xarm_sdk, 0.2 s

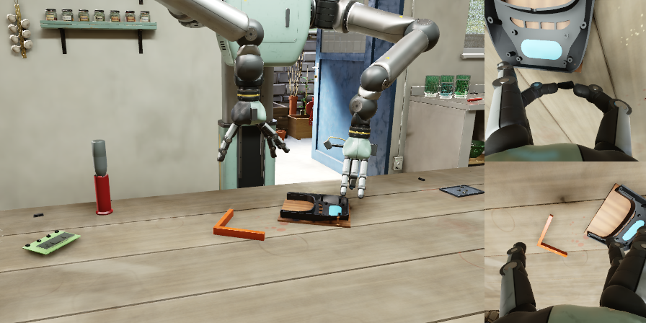R 440 -165 939, 0 0 -100, 0 100 0, 126, tips 0 -76 145, 23 103 129, 0 74 147, -23 103 129. L 476 139 827, 7 -12 -99, -86 50 -12, 22, tips 0 21 129, 23 -86 142, 0 -18 130, -23 -86 142. Base. Camera 1482 -482 1211, -93 27 -26, 28 96 0
right.set_servo_cartesian([439.7, -164.6, 939.1, -179.8, -0.2, 180.0])
right.set_gripper_position(850)
right.move_thumb(0.0, -75.5, 145.0)
right.move_index(23.0, 102.7, 129.0)
right.move_middle(0.0, 73.6, 146.7)
right.move_ring(-23.0, 102.7, 129.0)
left.set_servo_cartesian([475.5, 138.7, 827.4, -173.2, -3.9, -120.8])
left.set_gripper_position(146)
left.move_thumb(0.0, 21.2, 129.1)
left.move_index(23.0, -86.2, 141.8)
left.move_middle(0.0, -18.2, 130.4)
left.move_ring(-23.0, -86.2, 141.8)
base.move(0.0, 0.0, 0.0)

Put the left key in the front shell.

right.set_servo_cartesian([439.7, -164.6, 939.1, -179.8, -0.2, 179.9])
right.move_thumb(0.0, -75.3, 145.1)
right.move_index(23.0, 103.0, 128.7)
right.move_ring(-23.0, 103.0, 128.7)
left.set_servo_cartesian([480.0, 107.5, 825.7, -171.3, -3.3, -129.0])
left.set_gripper_position(46)
left.move_thumb(0.0, 17.6, 127.6)
left.move_index(23.0, -91.0, 138.1)
left.move_middle(0.0, -13.3, 128.0)
left.move_ring(-23.0, -90.9, 138.1)
